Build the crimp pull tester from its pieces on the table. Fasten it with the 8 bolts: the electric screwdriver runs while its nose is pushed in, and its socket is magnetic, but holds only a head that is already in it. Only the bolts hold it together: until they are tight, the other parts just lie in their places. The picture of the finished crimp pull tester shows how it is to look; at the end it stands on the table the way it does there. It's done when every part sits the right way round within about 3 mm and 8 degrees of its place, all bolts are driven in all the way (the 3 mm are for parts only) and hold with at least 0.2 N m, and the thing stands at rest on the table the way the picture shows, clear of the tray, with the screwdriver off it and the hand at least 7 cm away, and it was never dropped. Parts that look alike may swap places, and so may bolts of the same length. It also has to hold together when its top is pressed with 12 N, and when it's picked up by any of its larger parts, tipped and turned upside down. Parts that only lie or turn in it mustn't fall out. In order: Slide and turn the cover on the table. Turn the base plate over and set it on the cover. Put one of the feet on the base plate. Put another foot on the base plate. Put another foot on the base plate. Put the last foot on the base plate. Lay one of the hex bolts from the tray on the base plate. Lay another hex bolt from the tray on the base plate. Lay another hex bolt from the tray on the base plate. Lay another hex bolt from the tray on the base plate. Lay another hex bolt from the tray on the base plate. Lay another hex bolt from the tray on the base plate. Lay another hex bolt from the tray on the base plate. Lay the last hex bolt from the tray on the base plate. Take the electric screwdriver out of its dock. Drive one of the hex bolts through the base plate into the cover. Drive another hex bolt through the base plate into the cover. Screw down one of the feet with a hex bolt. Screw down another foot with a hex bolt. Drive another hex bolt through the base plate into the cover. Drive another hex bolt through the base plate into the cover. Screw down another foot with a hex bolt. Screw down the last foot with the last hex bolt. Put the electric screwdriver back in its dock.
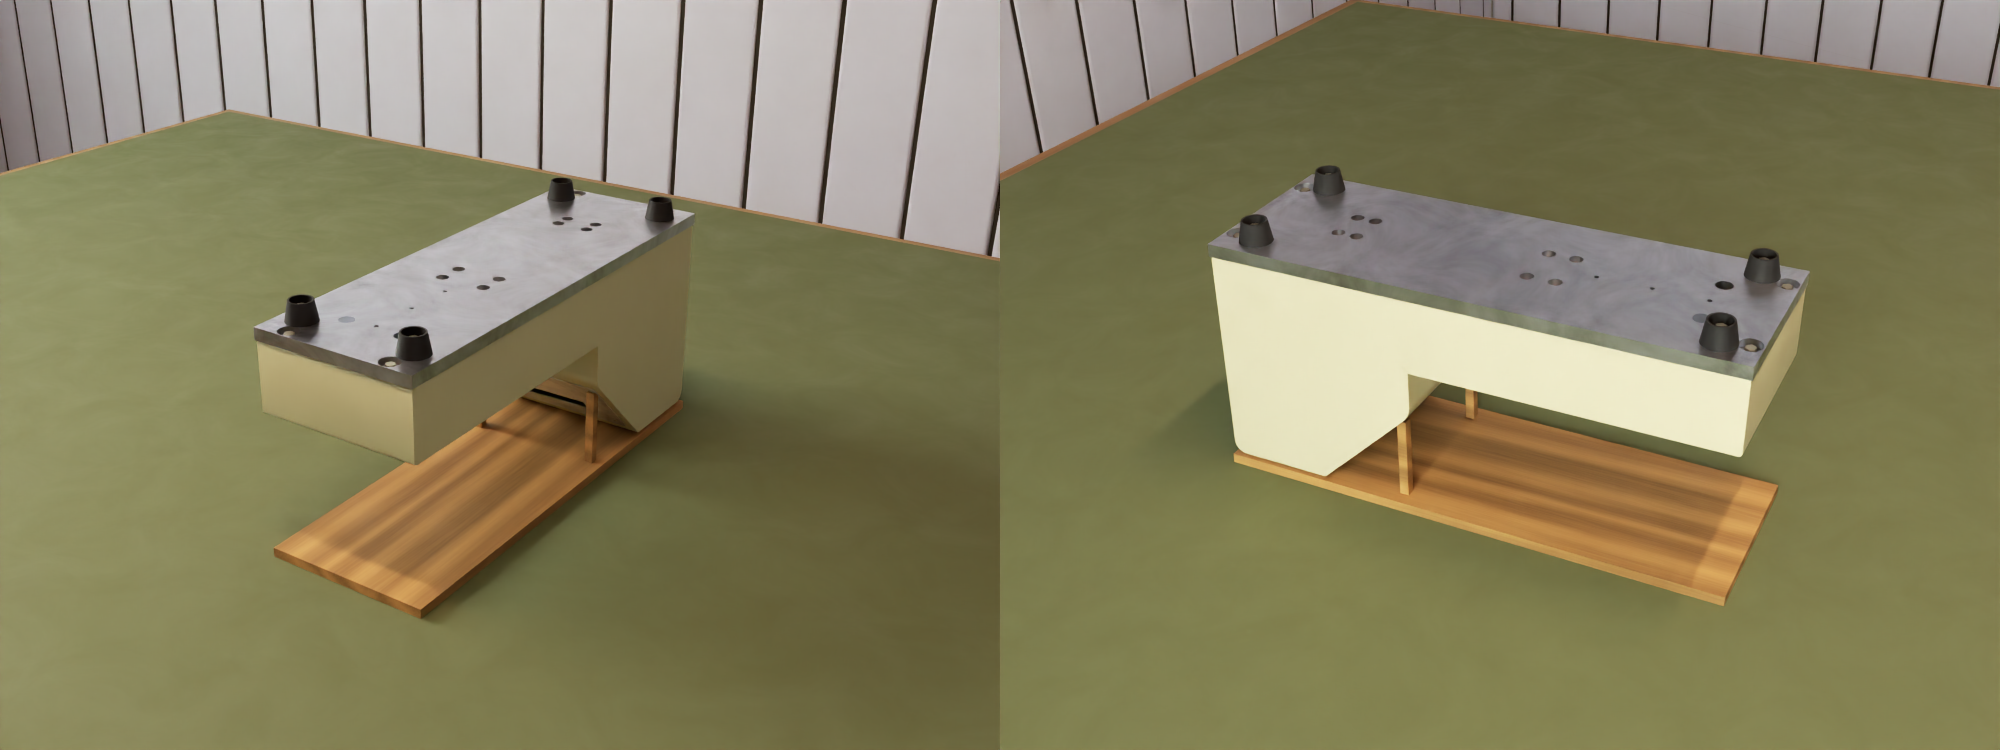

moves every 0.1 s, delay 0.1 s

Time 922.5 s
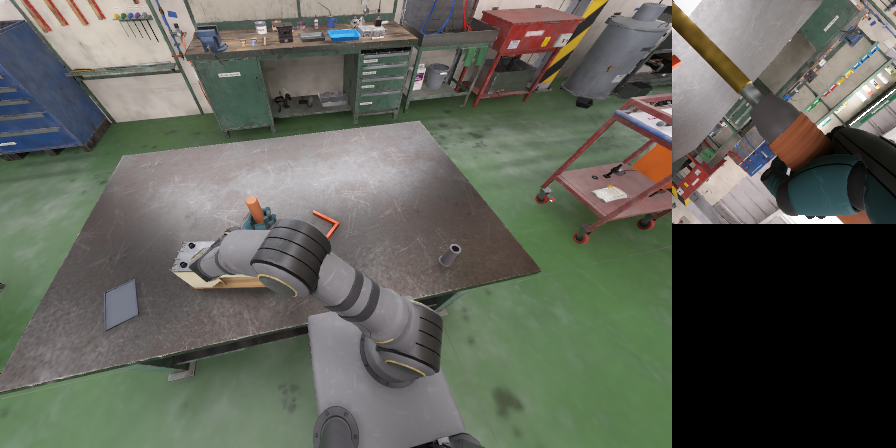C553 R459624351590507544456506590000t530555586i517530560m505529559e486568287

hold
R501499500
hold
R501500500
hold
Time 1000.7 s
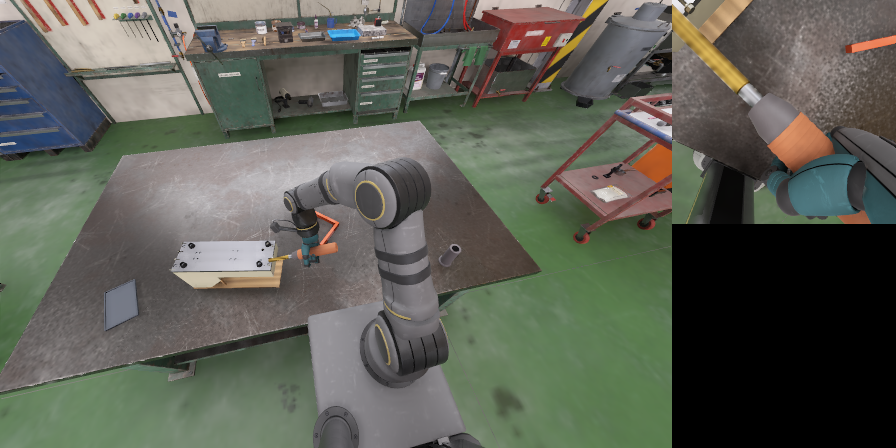C553 R484652321511548413522584549000t530555585i516530560m504529559e520558308

Rm500510488
R500500500
R500501500m501510488
R500502500
R501502500
R501502500
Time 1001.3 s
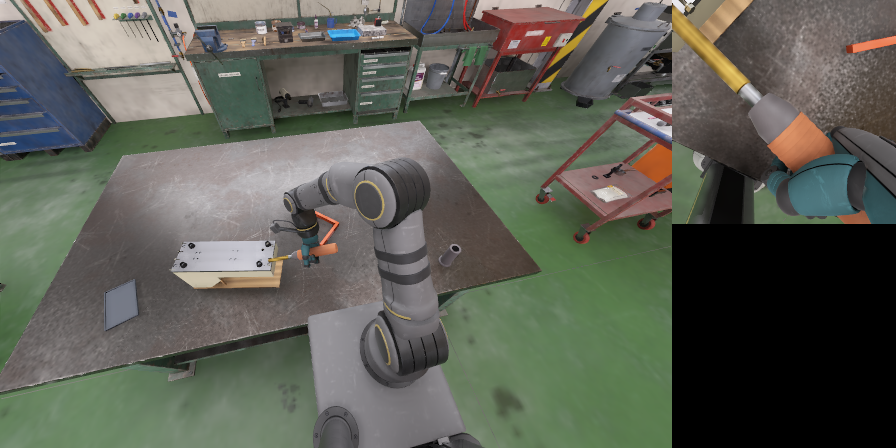C553 R484652321511548413521584549000t530555585i516530560m505529559e520558308

hold
R501502500
R501502501
R501502501
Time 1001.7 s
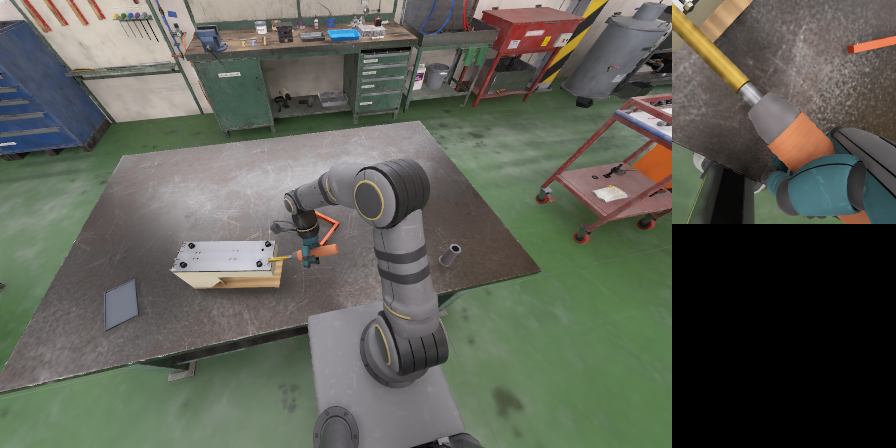C553 R484653321511548413521584549000t530555585i516530560m505529559e520558309

R501499500
R501498500
Rt498503498
hold
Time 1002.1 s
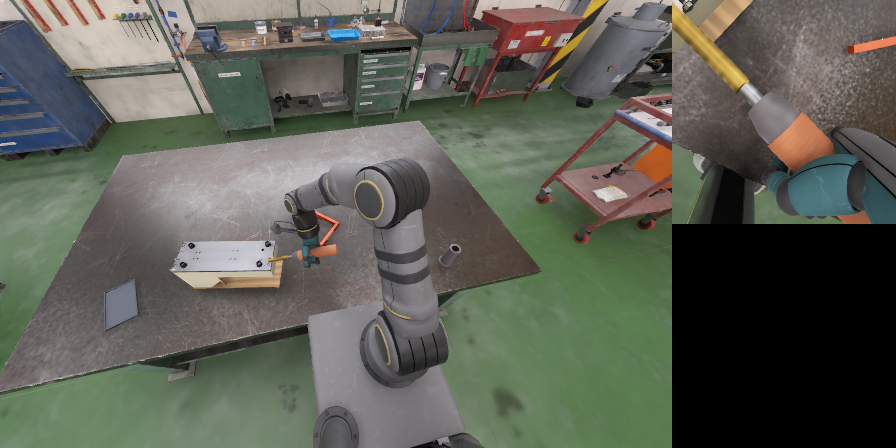C553 R484653321511548413521584550000t530555585i516530560m505529559e520558309

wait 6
R501499501
R502495501
R505491501
R509492502
R513495504
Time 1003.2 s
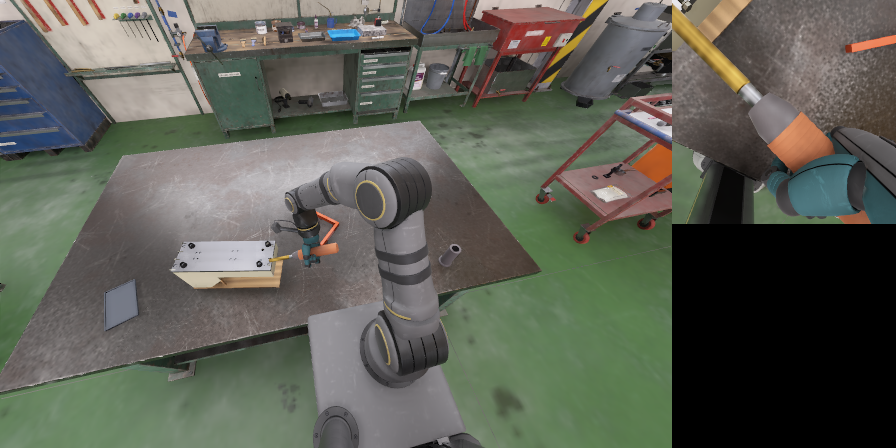C553 R485652321511548413521584549000t530555585i517530560m505529559e520558308

R511500508t499504498
R507504511500499500500
R502504509
R501502506i502508485
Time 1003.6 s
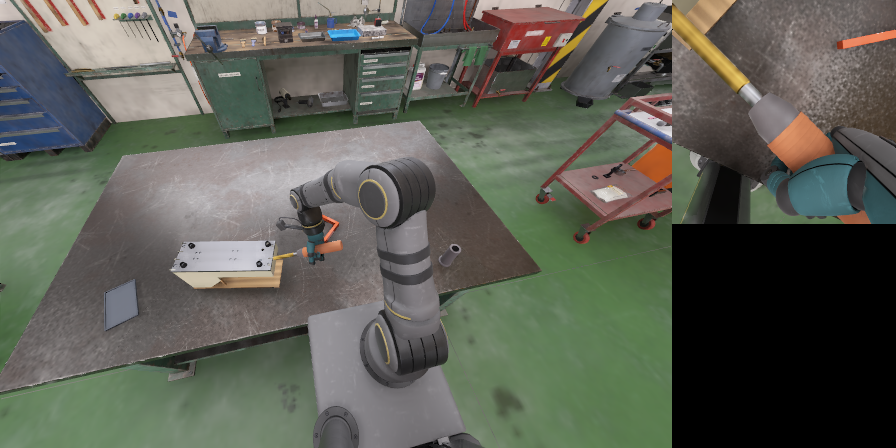C553 R487652324511548413521584549000t530555585i517530560m505529559e521558308

hold
Rm500510487
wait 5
Rt498503498
hold
hold
Ri501508486
hold
R500499500
R500499499m500510488
